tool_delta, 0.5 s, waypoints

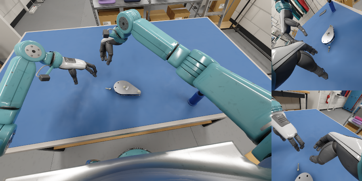R -148 381 415, -26 89 -37, -60 15 79, 30, tips 15 24 124, 21 69 126, 4 69 126. L -257 437 346, 0 100 0, -85 0 -52, 85, tips 15 1 126, 21 -97 127, 4 -101 126. Base. Head -8 58. Camera 1296, 0 85 53, 100 0 0

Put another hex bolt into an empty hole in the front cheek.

R455454475492439501501t500500500i500500500m500500500 L514479511500500479457t501473499i500518500m500512500
